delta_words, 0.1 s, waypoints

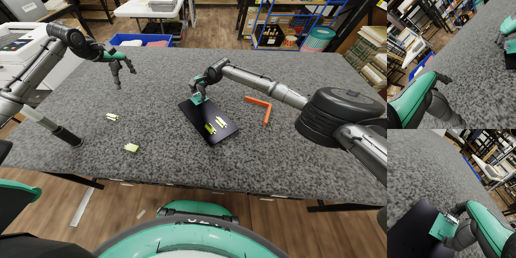R 20 468 511, 2 100 0, -54 1 84, 49, tips 14 15 125, 23 78 125, 7 79 125, -10 43 56, -21 42 50. L -290 347 491, 0 100 0, -29 0 -96, 95, tips 15 9 124, 23 -101 126, 6 -103 125, -10 -40 66, -21 -39 60. Base. Camera 509, -1 83 55, 100 1 0

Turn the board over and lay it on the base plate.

R up 1 near 1 tipaway 0 open 3t500498500i501501500m500501500r500499500l500500500 L right 0 open 1t500499500i500499500m500501501r500500500l500500500 B500500500
